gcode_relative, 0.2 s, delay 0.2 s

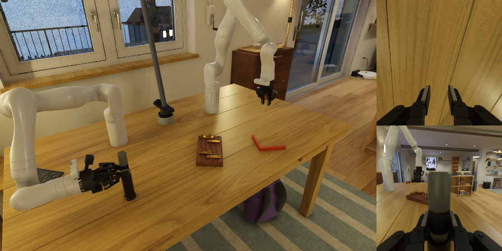R 476 -444 138, 17 99 1, 99 -17 1, 31. L 367 489 131, -2 14 -99, -98 -18 0, 30. Camera 1186 -617 687, -73 49 -48, 57 82 -3

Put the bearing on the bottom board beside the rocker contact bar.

T1 G91 G1 X0.0 Y-0.1 Z0.0 A0.0 B0.0 C0.0 S20.8
T2 G91 G1 X-25.6 Y37.1 Z-1.8 A3.0 B1.0 C3.6 S30.2
